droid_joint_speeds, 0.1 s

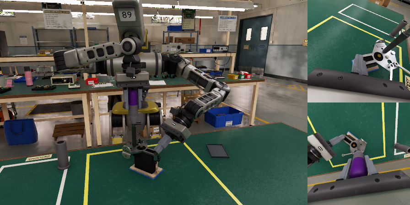R joints 98 13 -82 79 -84 101 58, 466 -16 1020, 0 0 -100, 17 -98 0, 36. L joints 55 44 -68 96 -93 39 -28, 521 69 865, 35 -72 -60, -90 -44 0, 0. Torso joints 377. Base. Camera 1174 -16 1234, -95 10 -28, 11 99 -1

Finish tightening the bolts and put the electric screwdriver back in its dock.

[-0.01, 0.00, -0.01, -0.01, -0.01, -0.01, -0.02, 0.76, 0.00, 0.00, 0.00, 0.00, 0.00, 0.00, 0.00, 1.00, 0.000, 0.000, 0.000, 0.00]
